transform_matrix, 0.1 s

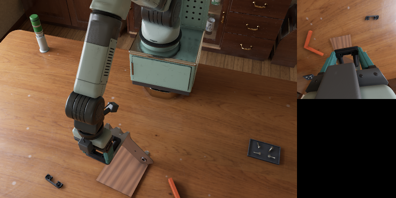R 516 -92 205, -3 0 -100, -18 -98 1, 69. Camera 923 170 1002, -62 -16 -77, -26 96 1
matrix: 0.983 -0.181 -0.029 0.516 -0.182 -0.983 -0.003 -0.092 -0.028 0.008 -1.000 0.205; gripper: 0.069

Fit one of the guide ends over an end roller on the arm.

matrix: 0.983 -0.181 -0.028 0.516 -0.182 -0.983 -0.003 -0.092 -0.027 0.008 -1.000 0.203; gripper: 0.059
